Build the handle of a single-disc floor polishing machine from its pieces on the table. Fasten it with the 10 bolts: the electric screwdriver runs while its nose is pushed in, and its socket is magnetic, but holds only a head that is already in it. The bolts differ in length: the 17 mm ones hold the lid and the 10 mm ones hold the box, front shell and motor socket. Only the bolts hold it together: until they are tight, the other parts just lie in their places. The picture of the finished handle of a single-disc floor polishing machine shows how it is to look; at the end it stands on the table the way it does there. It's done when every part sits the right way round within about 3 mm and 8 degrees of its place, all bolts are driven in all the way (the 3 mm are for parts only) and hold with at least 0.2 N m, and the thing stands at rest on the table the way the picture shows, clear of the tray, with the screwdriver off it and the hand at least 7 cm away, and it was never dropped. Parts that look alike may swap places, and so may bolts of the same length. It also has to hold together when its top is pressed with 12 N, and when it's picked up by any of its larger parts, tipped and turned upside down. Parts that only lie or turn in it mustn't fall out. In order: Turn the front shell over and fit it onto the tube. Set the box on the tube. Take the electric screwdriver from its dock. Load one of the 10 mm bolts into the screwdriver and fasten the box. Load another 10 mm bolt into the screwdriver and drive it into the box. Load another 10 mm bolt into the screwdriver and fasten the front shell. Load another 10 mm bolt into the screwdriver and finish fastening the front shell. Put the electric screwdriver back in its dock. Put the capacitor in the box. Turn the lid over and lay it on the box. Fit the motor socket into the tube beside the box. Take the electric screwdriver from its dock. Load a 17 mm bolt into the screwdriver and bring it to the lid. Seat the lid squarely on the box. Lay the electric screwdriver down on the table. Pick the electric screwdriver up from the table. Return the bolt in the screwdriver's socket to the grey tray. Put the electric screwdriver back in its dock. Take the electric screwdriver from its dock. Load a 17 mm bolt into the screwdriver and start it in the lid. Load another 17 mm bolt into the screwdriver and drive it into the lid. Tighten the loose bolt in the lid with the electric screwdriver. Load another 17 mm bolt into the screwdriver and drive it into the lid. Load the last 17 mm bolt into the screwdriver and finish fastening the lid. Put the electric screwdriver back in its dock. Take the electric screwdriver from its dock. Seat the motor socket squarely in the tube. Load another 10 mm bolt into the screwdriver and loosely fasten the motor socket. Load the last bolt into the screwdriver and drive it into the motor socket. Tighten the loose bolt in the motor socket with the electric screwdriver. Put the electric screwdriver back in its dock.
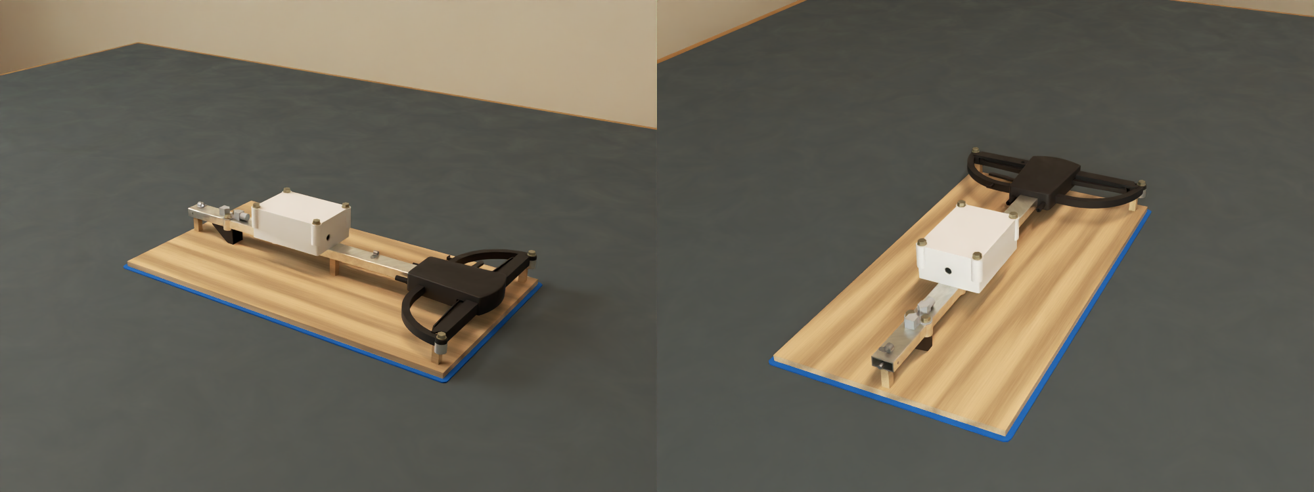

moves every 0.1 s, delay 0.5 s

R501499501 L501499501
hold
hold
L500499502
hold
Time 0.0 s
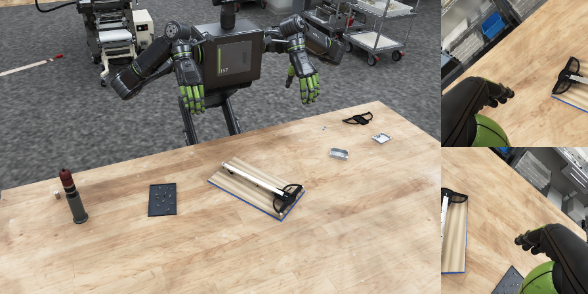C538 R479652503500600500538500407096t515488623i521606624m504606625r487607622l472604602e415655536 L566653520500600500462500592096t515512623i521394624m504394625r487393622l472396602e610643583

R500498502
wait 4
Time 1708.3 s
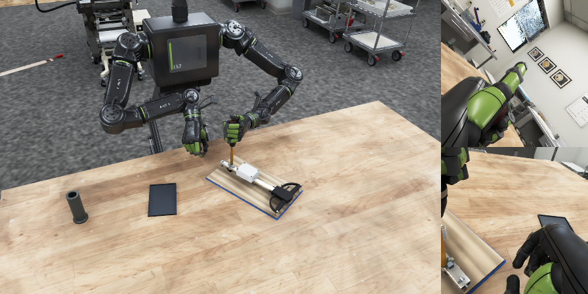C538 R486713507538590479473489404002t518535606i518560608m506543574r490541566l479539559e404677513 L496674500403488481479514597000t568406579i521461575m505468567r489470564l471455575e575679596

hold
hold
hold
hold
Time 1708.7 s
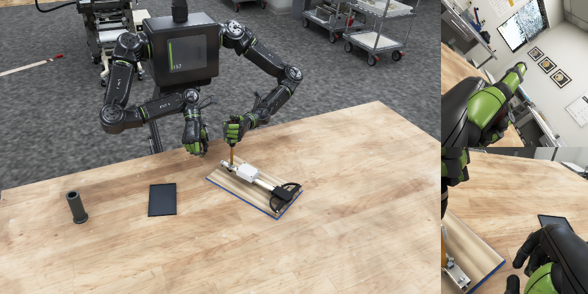C538 R486713507538590479473489404002t518535606i518560608m506543574r490541566l479539559e404677513 L496674500403488481479514597000t568406579i521461575m505468567r489470564l471455575e575679596

L500503501
hold
hold
hold
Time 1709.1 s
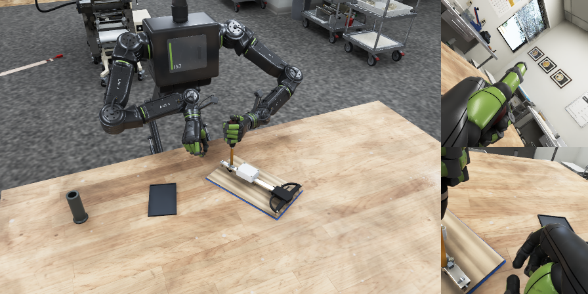C538 R486713507538590479473489404002t518535606i518560608m506543574r490541566l479539559e404677513 L496674500403488481479513597000t568406579i521461575m505468567r489470564l471455575e575679596

hold
L500503501
hold
hold
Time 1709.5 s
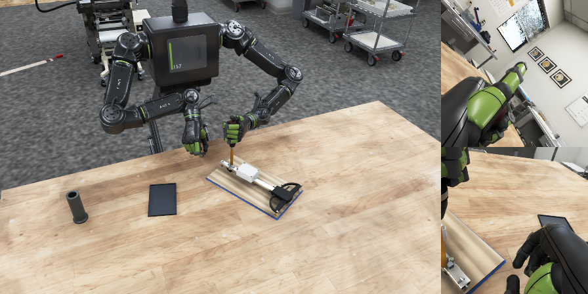C538 R486713507538590479473489404002t518535606i518560608m506543574r490541566l479539559e404677513 L496674500403488481479514597000t568406579i521461575m505468567r489470564l471455575e575679596

L500503500
L500500500
L499488501
L498477501
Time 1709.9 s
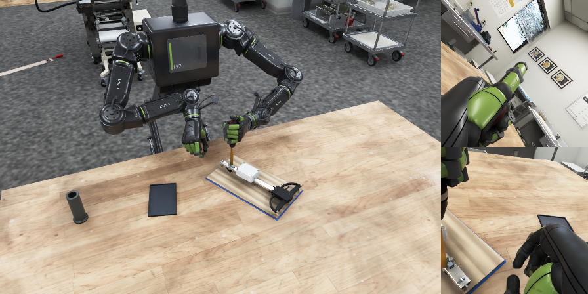C538 R486713507538590479473489404002t518535606i518560608m506543574r490541566l479539559e404677513 L496675500403488480479514597000t568406579i521461576m505468567r489470564l471455575e575679597

L498478501
hold
hold
hold
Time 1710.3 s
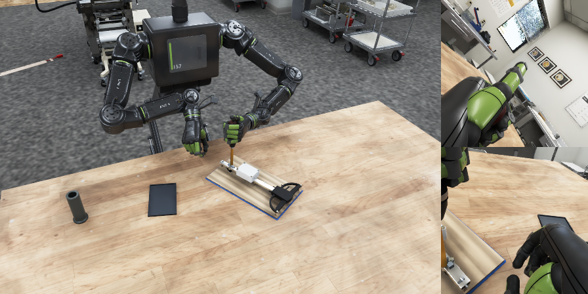C538 R486713507538590479473489404002t518535606i518560608m506543574r490541566l479539559e404677513 L496674500403488480479513597000t568406579i521461576m505468567r489470564l471455575e576678596

L499498501500500500500
hold
hold
hold
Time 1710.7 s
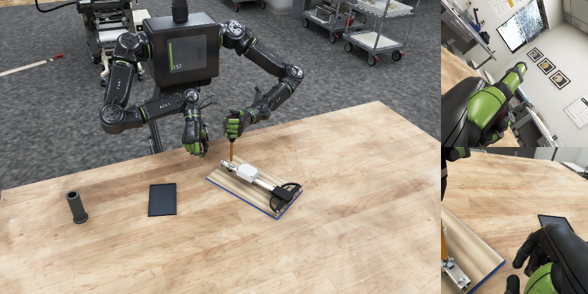C538 R486713507538590479473489404002t518535606i518560608m506543574r490541566l479539559e404677513 L496668500403487480479513597000t568406579i521462575m505468567r489470564l471455575e576677596

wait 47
L498501499499500499500
L495504497498500498500
L494507497498500498500
L496506498
L498504500
hold
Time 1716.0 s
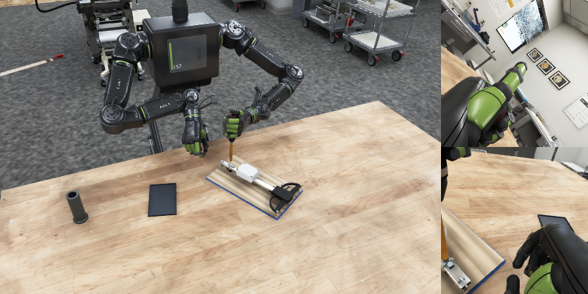C538 R486713507538590479473489404002t518535606i518560608m506543574r490541566l479539559e404677513 L496669499403487480479513597000t568406579i521462575m505468567r489470564l471455575e576677596

hold
hold
hold
hold
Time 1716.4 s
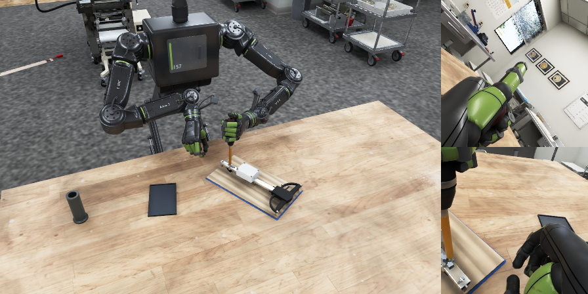C538 R486713507538590479473489404002t518535606i518560608m506543574r490541566l479539559e404677513 L494672498403488481479515597000t568406579i521462575m505468567r489470564l471455575e574679595

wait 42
L499499500
hold
L499500500
L499501501
L499501501
L499500501
L499500501
hold
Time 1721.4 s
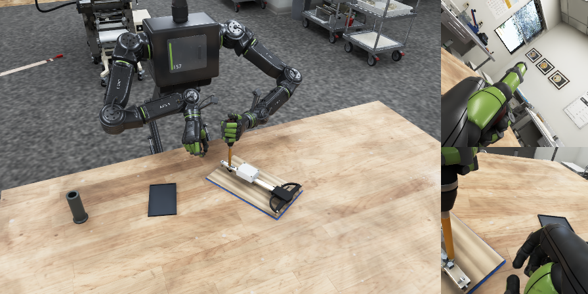C538 R486713507538590479473489404002t518535606i518560608m506543574r490541566l479539559e404677513 L494672498403488481479515597000t568406579i521462575m505468567r489470564l471455575e574679594

hold
hold
hold
L500501500
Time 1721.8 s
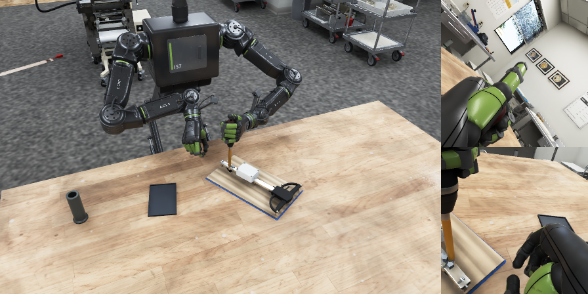C538 R486713507538590479473489404002t518535606i518560608m506543574r490541566l479539559e404677513 L494673498403488481479515597000t568406579i521462575m505468567r489470564l471455575e574680594

L500504501
L499507501
hold
L500505500
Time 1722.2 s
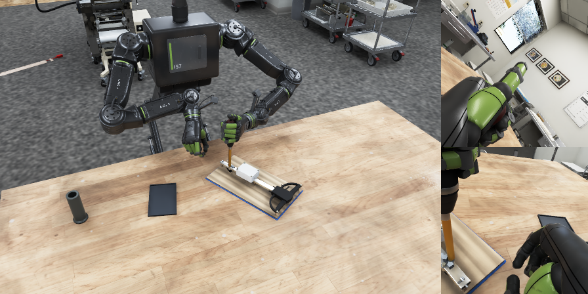C538 R486713507538590479473489404002t518535606i518560608m506543574r490541566l479539559e404677513 L494673498403488481479516597000t568406579i521462575m505468567r489470564l471455575e574679594

hold
hold
hold
hold
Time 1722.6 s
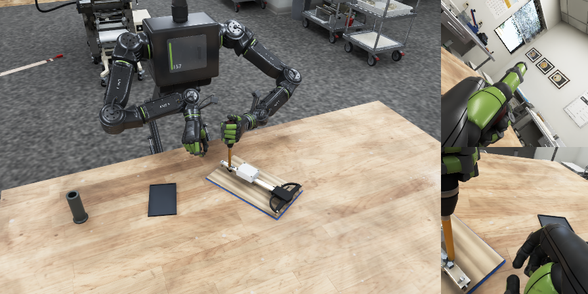C538 R486713507538590479473489404002t518535606i518560608m506543574r490541566l479539559e404677513 L494674498403488481479516596000t568406579i521462575m505468567r489470564l471455575e574680594

hold
hold
hold
hold
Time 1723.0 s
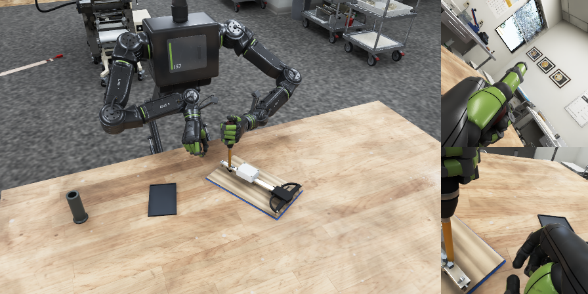C538 R486713507538590479473489404002t518535606i518560608m506543574r490541566l479539559e404677513 L494674498403489481479516597000t568406579i521461575m505468567r489470564l471455575e574680594

hold
L500503501
hold
hold
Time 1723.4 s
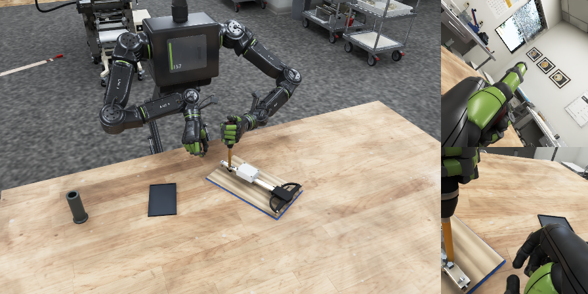C538 R486713507538590479473489404002t518535606i518560608m506543574r490541566l479539559e404677513 L494674498403489481479516597000t568406579i521461575m505468567r489470564l471455575e574680594

hold
L500503500
hold
L500503501
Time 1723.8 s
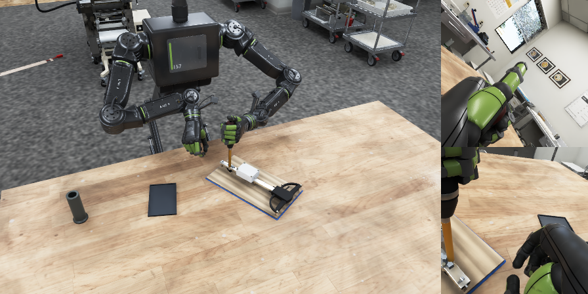C538 R486713507538590479473489404002t518535606i518560608m506543574r490541566l479539559e404677513 L494674498403489481479516597000t568406579i521461575m505468567r489470564l471455575e574680594

hold
hold
hold
L500503501
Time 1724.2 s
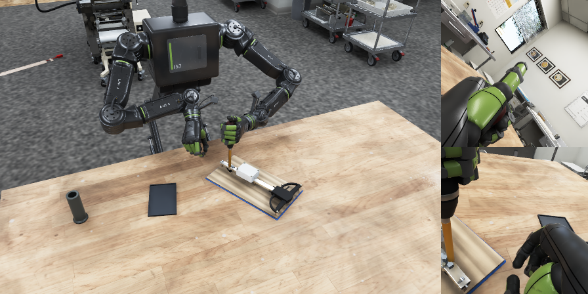C538 R486713507538590479473489404002t518535606i518560608m506543574r490541566l479539559e404677513 L494675498403489481479516597000t568406579i521461575m505468567r489470564l471455575e574680594

hold
hold
hold
hold
